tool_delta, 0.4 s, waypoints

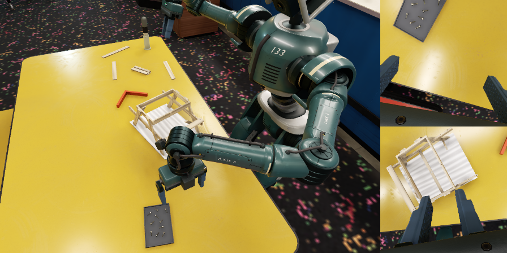R -98 457 1001, -26 94 -23, -38 12 92, 31. L -22 644 388, 0 100 0, 88 0 47, 110. Base. Camera 885, 0 70 71, 100 0 0

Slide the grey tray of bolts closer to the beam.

R500499499500500500500 L438459487500500536500 B500500500
